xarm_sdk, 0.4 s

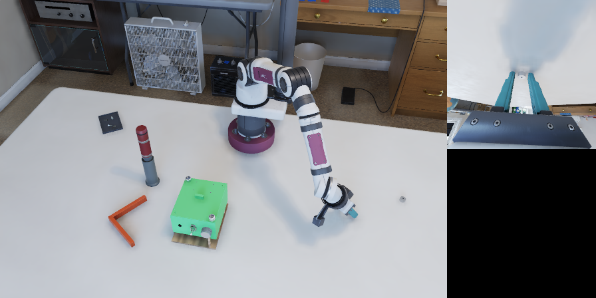R 284 357 776, -44 37 -82, -64 -77 0, 28. Camera 1150 214 1787, -71 -20 -68, -24 97 -3
arm.set_servo_cartesian([284.4, 357.2, 775.9, -180.0, 34.8, -39.9])
arm.set_gripper_position(301)

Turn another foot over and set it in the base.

arm.set_servo_cartesian([283.6, 356.7, 775.4, -180.0, 35.3, -39.9])
arm.set_gripper_position(141)
